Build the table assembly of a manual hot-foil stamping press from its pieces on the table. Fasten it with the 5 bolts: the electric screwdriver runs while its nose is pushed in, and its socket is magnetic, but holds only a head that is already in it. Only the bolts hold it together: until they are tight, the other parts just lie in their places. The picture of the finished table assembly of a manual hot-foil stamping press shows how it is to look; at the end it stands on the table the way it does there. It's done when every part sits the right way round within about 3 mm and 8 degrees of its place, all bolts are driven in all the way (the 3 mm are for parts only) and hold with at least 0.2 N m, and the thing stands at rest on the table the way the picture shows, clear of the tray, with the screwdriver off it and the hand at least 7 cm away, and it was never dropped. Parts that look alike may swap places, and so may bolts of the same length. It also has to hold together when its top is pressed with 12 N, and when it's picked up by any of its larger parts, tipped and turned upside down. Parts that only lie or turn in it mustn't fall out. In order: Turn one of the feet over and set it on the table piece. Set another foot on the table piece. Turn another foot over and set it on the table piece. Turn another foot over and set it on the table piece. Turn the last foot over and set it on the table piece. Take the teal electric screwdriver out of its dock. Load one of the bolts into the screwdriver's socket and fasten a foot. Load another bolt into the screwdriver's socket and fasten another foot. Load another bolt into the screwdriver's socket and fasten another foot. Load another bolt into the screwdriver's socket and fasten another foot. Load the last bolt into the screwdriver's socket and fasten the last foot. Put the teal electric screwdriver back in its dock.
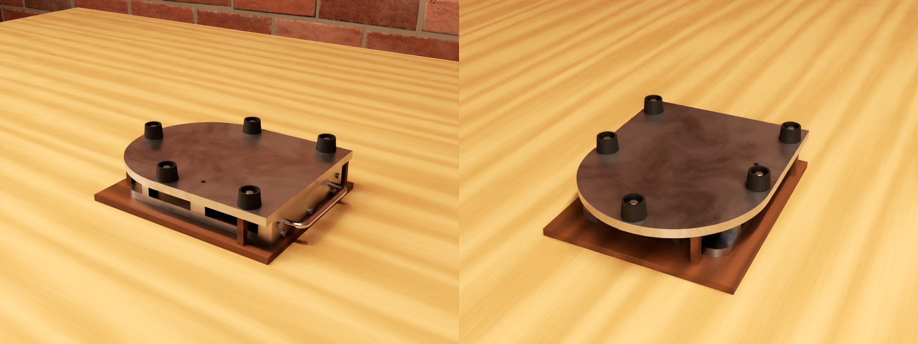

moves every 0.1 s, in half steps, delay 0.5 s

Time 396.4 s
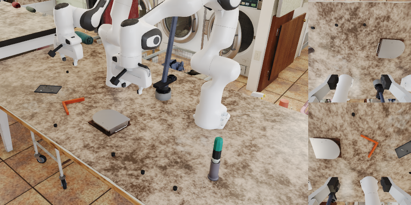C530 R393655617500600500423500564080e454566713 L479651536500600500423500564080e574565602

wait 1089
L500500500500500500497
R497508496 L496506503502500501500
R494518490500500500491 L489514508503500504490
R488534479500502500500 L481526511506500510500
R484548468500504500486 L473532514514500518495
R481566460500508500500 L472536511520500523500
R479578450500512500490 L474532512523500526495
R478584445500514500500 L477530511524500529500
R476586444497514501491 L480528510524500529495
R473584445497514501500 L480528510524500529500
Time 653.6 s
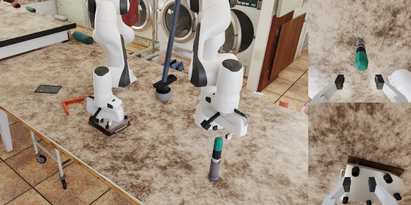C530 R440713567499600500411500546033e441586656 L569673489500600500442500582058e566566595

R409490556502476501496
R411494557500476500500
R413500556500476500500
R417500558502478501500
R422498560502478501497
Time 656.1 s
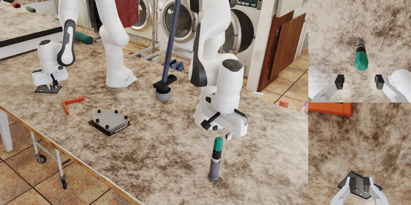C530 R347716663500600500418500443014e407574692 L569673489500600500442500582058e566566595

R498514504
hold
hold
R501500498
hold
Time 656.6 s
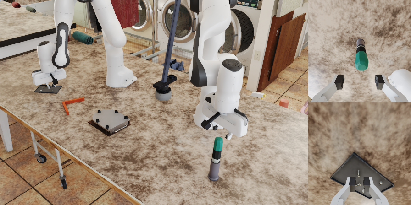C530 R341724676500600500420500439014e398578694 L569673489500600500442500582058e566566595

hold
hold
hold
hold
hold
hold
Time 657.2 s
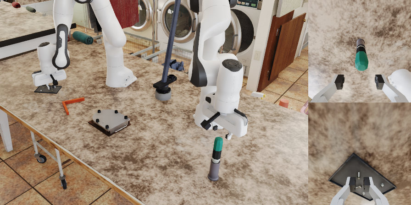C530 R341725676500600500420500440014e397579693 L569673489500600500442500582058e566566595

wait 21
L499508502500502500500
L496520503500504500500
L493540505502506501500
L493554505502508501500
L496554505500506500500
L496542503
L500530500
L500522500
L500512500
hold
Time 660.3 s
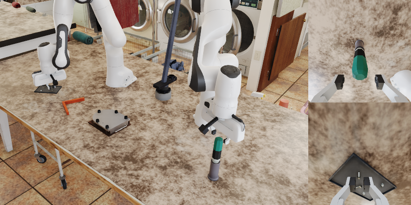C530 R341725676500600500420500440014e397579693 L568682490500600501447499584058e569566588

hold
L500500500500500500460
L500500500500500500460
L500500500500500500460
L500498500500500500460
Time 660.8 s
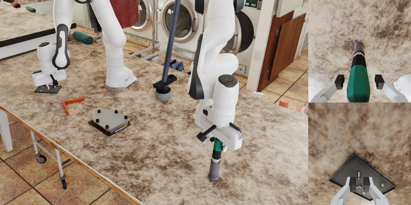C530 R341725676500600500420500440014e397579693 L568688490500600500447500585058e571566584

L500500500500500500466
hold
hold
hold
hold
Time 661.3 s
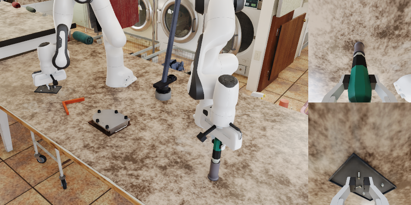C530 R341725676500600500420500440014e397579693 L568688490500600500447500585033e571566584

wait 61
R500500500500500500496
R500506500
R502514501500502500495
R504518502e488512488
R502518501
R502514501
R502508501
R500502500
R500504500
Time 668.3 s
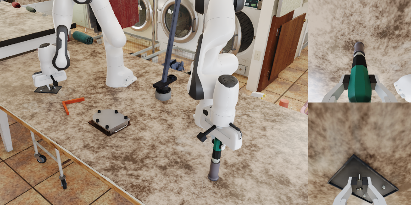C530 R341727676500600500420500441009e395580692 L568688490500600500447500585033e571566584

R500504500
R500504500
R500502500
hold
hold
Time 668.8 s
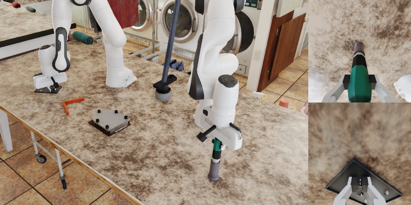C530 R341729677500600500420500440009e394582691 L568688490500600500447500585033e571566584

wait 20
R497500501
R497498501
hold
hold
hold
hold
hold
hold
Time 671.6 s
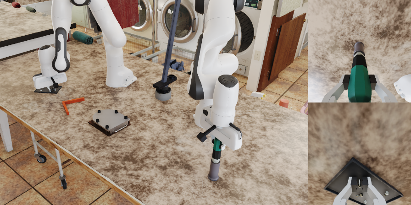C530 R341729677500600500420500440009e394582691 L568688490500600500447500585033e571566584

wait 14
R500500500500500500497
hold
hold
hold
R500500500500500500509
R500500500500500500497
hold
R500500500500500500497
hold
hold
hold
hold
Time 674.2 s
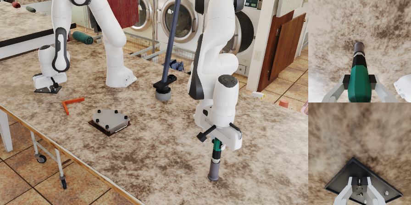C530 R341729677500600500420500440002e394582691 L568688490500600500447500585033e571566584

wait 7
R500502500
R500504500
hold
R502506501
hold
R502504501
R500502500
R500496500
R502488501
R502482501
R500480500
